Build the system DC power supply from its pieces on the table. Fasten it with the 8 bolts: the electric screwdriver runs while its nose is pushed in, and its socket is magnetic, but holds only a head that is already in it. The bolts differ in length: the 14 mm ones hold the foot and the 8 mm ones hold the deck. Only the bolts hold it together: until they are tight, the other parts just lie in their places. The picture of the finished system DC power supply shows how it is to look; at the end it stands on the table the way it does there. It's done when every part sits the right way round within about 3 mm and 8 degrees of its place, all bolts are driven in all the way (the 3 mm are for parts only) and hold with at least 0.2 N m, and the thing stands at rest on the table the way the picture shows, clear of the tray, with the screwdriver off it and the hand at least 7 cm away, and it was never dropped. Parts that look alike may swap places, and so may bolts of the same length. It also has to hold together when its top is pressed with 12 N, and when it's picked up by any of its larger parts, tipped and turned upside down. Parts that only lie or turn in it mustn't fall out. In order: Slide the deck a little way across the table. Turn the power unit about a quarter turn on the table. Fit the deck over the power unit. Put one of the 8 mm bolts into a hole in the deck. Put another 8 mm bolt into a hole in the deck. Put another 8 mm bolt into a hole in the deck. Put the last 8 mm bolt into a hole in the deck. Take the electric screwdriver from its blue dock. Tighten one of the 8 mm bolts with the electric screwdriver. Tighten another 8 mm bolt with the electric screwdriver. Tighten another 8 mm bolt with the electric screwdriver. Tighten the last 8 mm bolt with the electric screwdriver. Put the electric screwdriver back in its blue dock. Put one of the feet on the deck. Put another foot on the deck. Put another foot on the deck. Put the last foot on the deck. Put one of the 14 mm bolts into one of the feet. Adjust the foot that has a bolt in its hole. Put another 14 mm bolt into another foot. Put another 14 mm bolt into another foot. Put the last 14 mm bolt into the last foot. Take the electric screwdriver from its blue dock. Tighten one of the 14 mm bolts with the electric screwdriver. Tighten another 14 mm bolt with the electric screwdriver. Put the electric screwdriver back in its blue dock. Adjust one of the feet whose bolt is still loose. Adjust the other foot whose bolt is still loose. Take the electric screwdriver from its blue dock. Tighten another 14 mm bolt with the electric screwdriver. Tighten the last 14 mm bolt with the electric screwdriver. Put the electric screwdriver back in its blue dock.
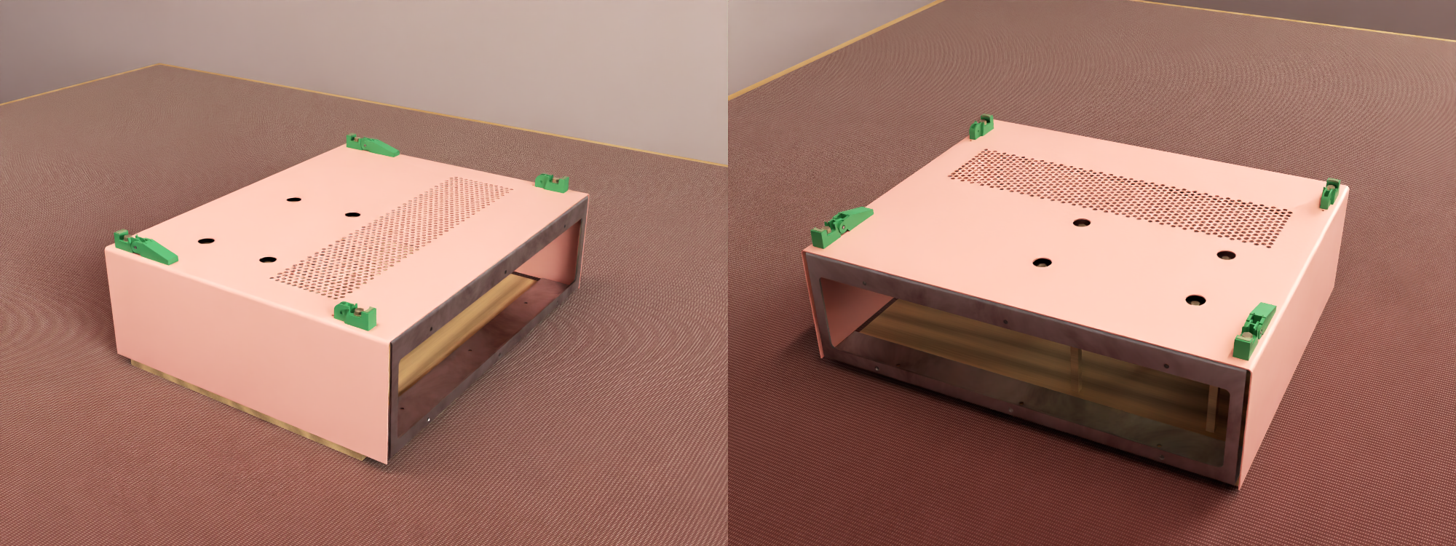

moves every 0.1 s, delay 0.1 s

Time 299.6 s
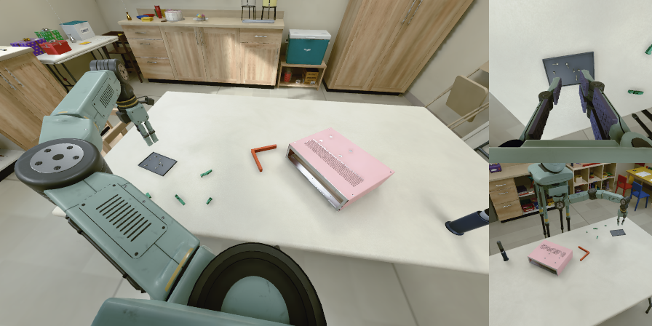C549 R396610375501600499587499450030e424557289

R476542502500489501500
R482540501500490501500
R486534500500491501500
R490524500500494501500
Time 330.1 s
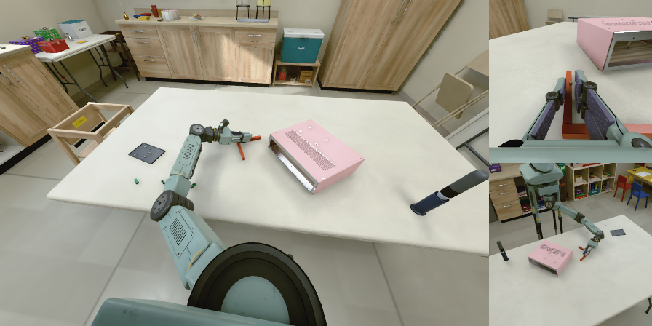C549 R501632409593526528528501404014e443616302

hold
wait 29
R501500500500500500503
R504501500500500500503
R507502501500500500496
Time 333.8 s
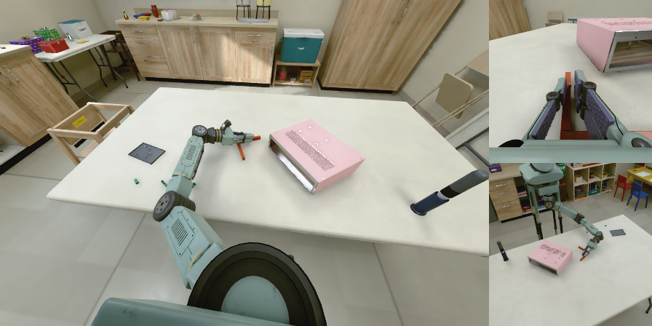C549 R503633410593526527528501404011e444617302

R499502500
hold
hold
hold
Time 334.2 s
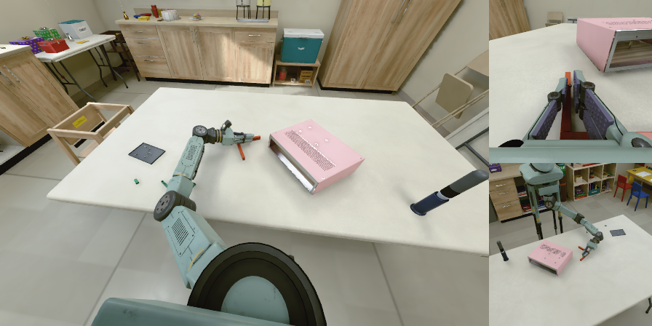C549 R503634410593526527528501404010e445617302

R500501500499500500490
hold
hold
hold
hold
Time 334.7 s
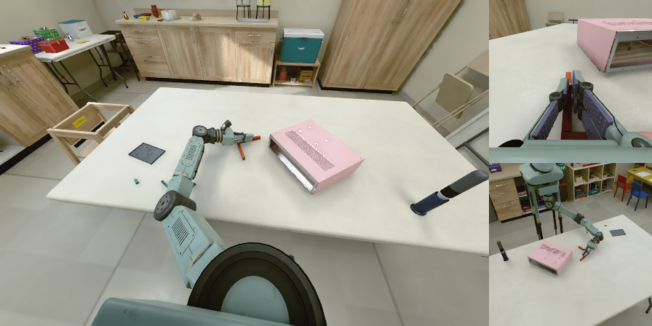C549 R503634410593526527528500404006e445617303

hold
hold
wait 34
R500499499500500501500
R501493499
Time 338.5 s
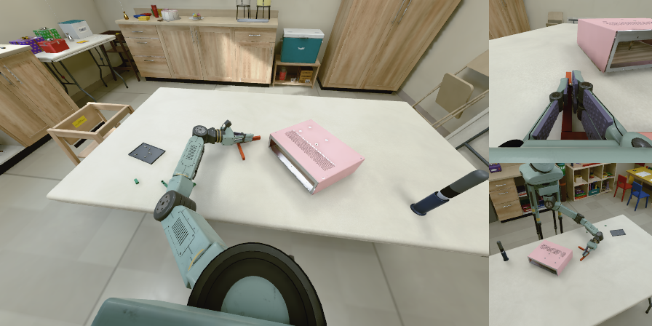C549 R503634410593526528529500404005e444617302

R504484499499500503500
R509474498498500507500
R515467496497499511500
R518461494495499514500
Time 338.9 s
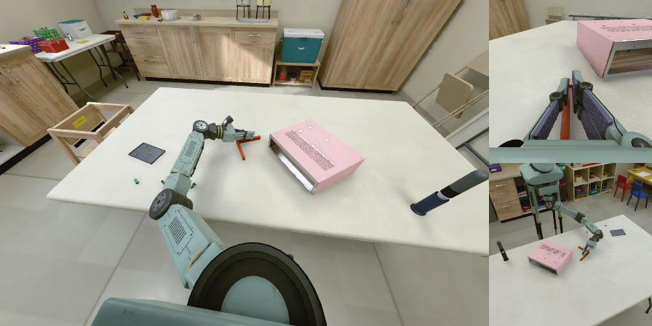C549 R506625409590534527529500404005e440609303

R519460493495499516500
R524460493495499517500
R530466493494499518500
R537476491494499518500
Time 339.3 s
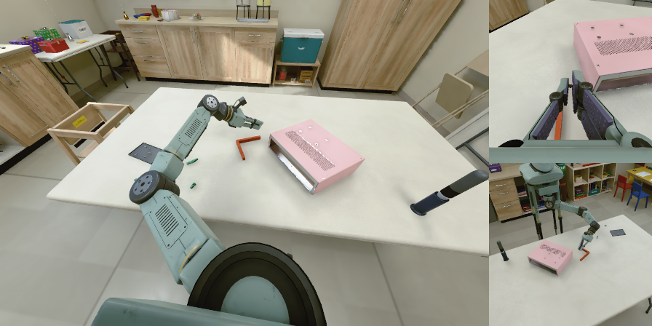C549 R516608406578557525531500405005e438587309

R542486488494498517500
R545495487495498516500
R546499486495499516500
R546501486494499516500
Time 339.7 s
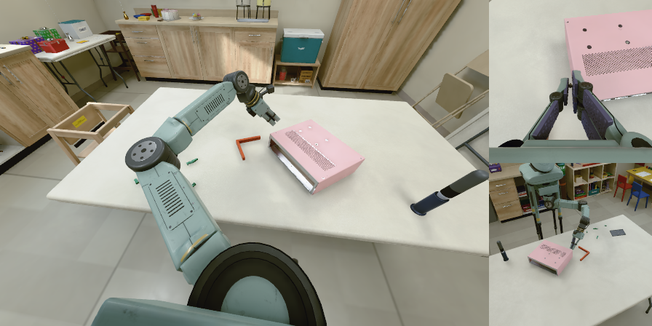C549 R535603401560577521533500406005e447568317

R547501485494499516500
R548501485494499516500
R546501487495498515500
R548500487494498515500
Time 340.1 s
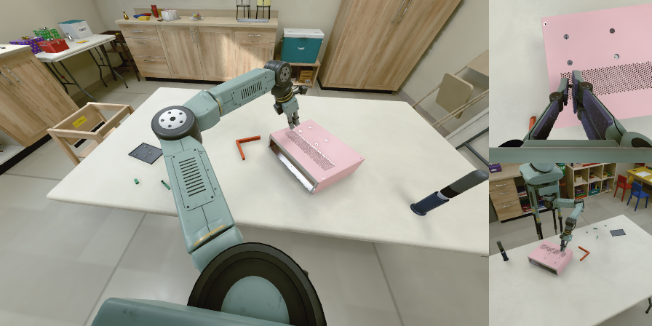C549 R555603395539591514535499406005e468555326

R547501487494499516500
R545501487495499516500
R543501486495499515500
R537502488495499513500
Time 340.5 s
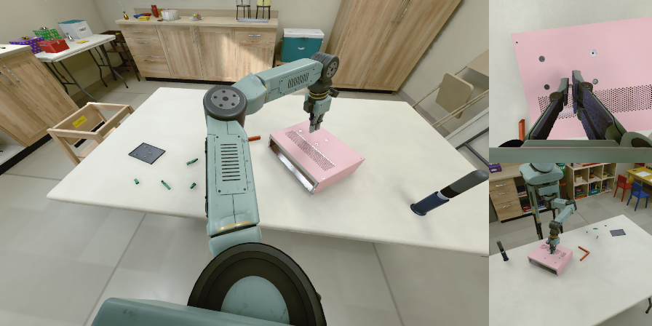C549 R576604389516599506537499407005e498550331

R530504491496499511500
R521506494498499508500
R511506496499499504500
R504503498
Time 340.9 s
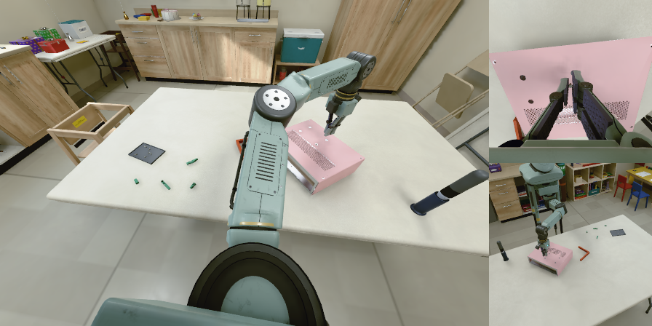C549 R587606385501600500538500408005e516551330

R501501500500500500500
R500500500
hold
hold
hold
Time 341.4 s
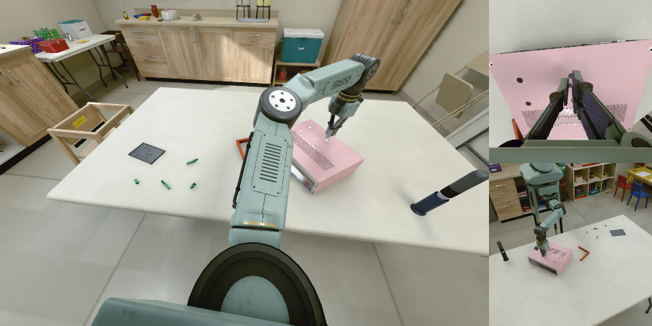C549 R588606385501600500538500408005e516552330

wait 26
R501502500
R502506501
R503509501499500501500
R504511501
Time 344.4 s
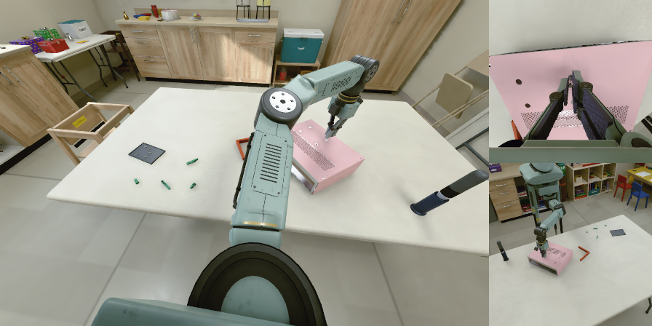C549 R589608385500600499538499408005e517553330

R504510501
R501508501
R500505500
hold
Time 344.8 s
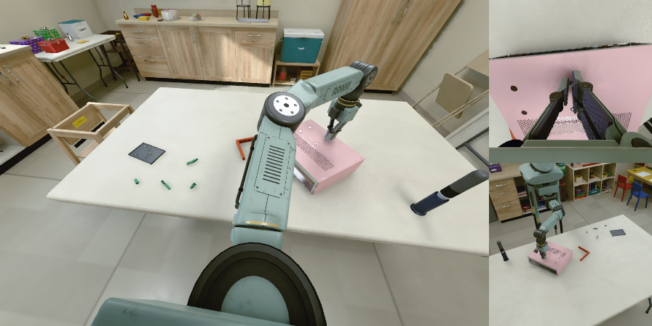C549 R590612386500600499538499408005e518555331

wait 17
R500501500
R500502499
R500503499
R500502500
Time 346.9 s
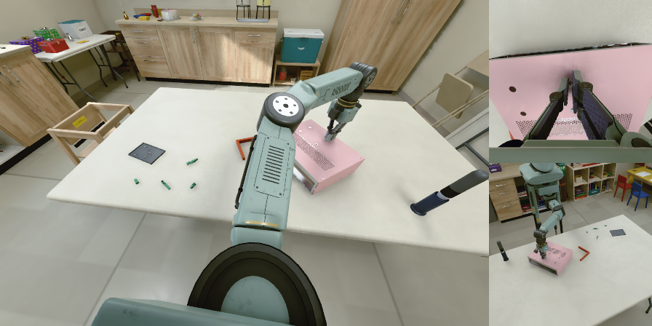C549 R590613385500600499538499408005e518555331

R500502501
R500502501
hold
R500501500
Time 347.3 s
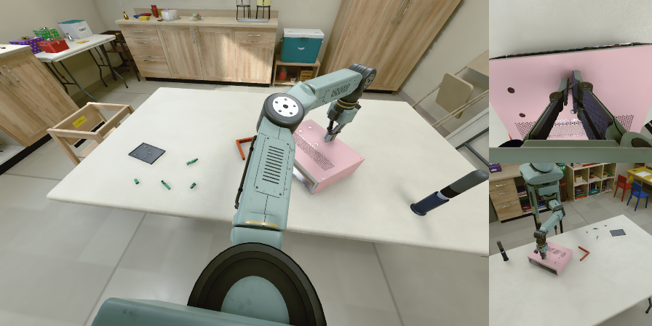C549 R590613386500600499538499408005e518555331

hold
hold
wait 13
R500501500500500500514
R500501500500500500507
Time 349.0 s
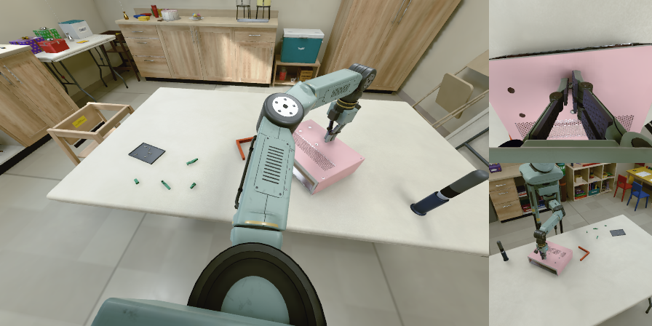C549 R590613386500600500538500408005e518555331

hold
hold
R500501501500500500505
R500499501
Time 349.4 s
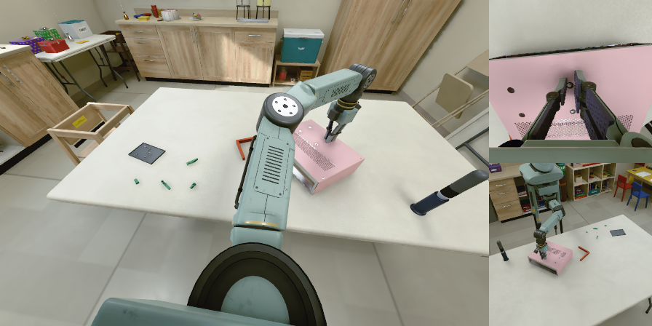C549 R590613385500600500538500408013e518555331

R500497501500500500508
R500494500
R500493499
R500495499
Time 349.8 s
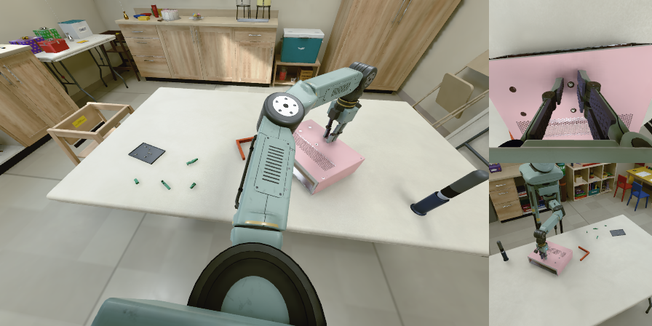C549 R590611386500600500538500408022e518554331

hold
hold
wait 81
R499500501
R494497503500497500500
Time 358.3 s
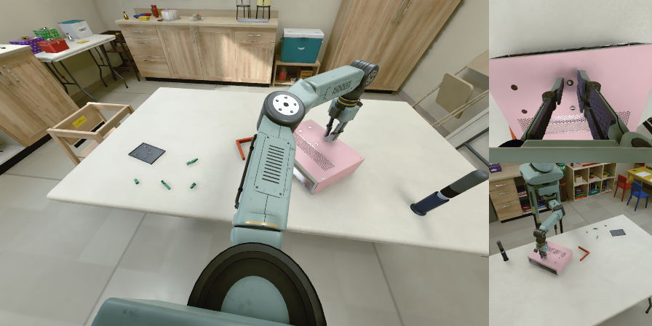C549 R590611386500600500538500408022e518554330

R487494505500492500505
R478490506499487500500
R470486508499483499500
R461484511499478499500
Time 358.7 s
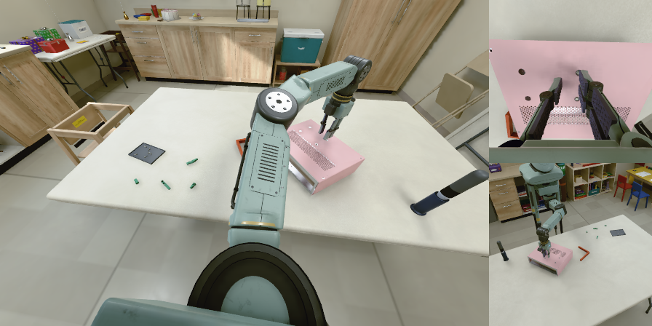C549 R580606388501600499555499416027e511551331

R456484512499475499500
R455487512499475499500
R452489512499474500504
R453493511499475500500
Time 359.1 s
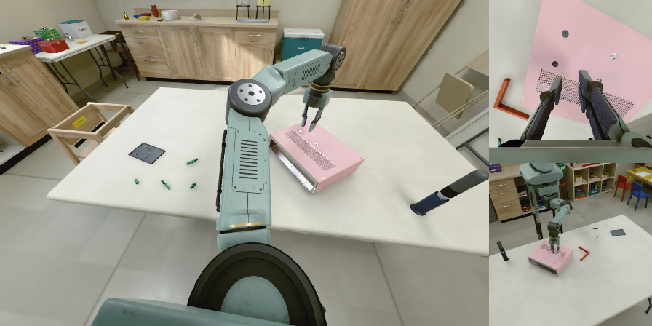C549 R560600394502600499583497444029e496547330

R454496510499475499504e469491494
R453498511499475499500
R451499512500475499500
R453500511500476499500
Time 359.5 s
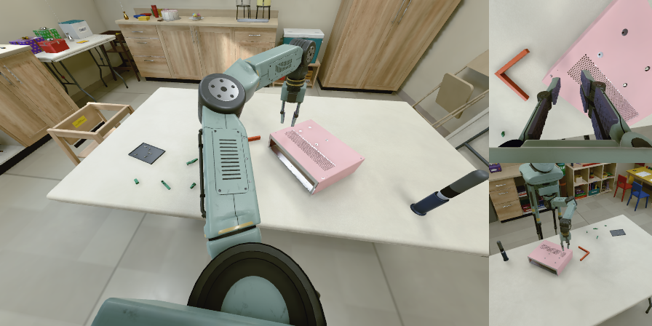C549 R539599398505600499598495479033e482544327

R452499510500475499504
R453499509500475499500
R451500510500474499500
R451500511500475499503
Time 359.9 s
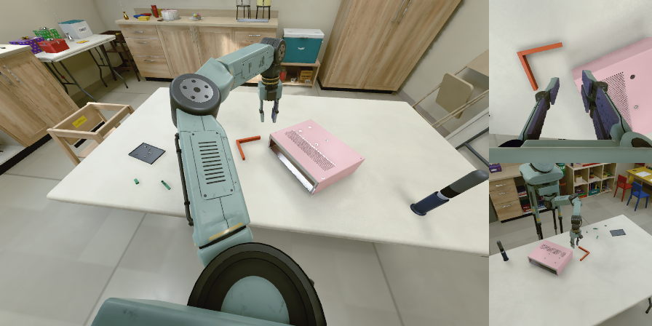C549 R518599403506600502598493518037e470543323

R452501511500476500505
R451501511500475500500
R452500509500474499500
R451499506501474499500
